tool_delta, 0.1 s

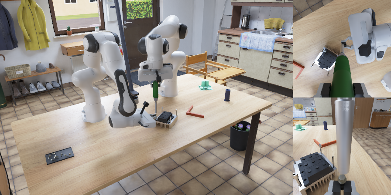R 26 706 1264, 91 13 40, 41 0 -91, 4. L 36 495 1267, 0 100 -1, -99 0 -16, 30. Camera 845, -1 41 91, 100 3 0

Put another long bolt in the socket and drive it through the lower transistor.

R500500500500500500501 L500500499500500500470
